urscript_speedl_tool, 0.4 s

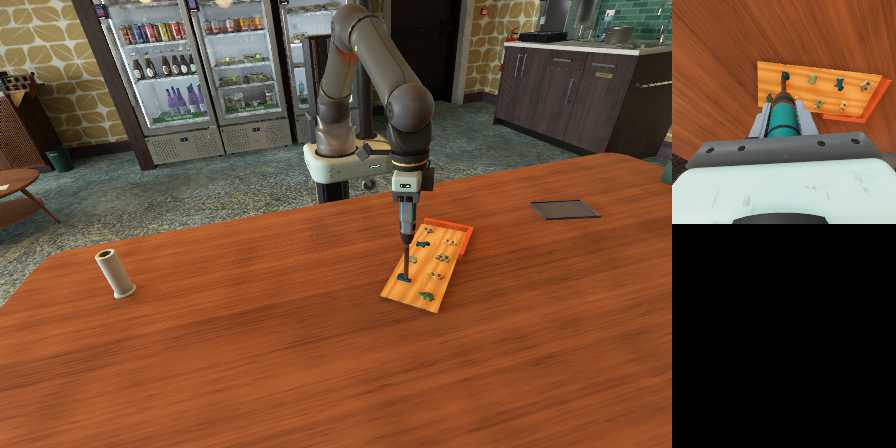R 119 361 572, 2 100 -1, 30 0 95, 33. Base. Camera 522, -4 53 85, 100 8 0

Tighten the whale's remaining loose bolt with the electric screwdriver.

speedl(in_tool([-0.001, 0.000, 0.008, 0.00, 0.00, 0.00]), a=5)
rq_move(202)
set_base([0.000, 0.000, 0.000])
